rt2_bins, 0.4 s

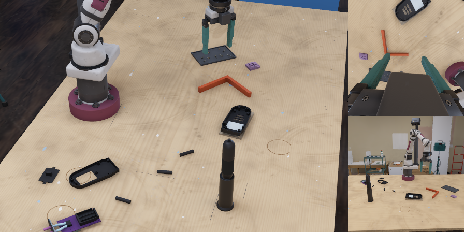R 388 134 213, -1 0 -100, -71 -70 1, 80. Camera 686 -1460 1160, -21 77 -60, 96 26 -1

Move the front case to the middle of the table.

0 164 100 78 128 128 35 0
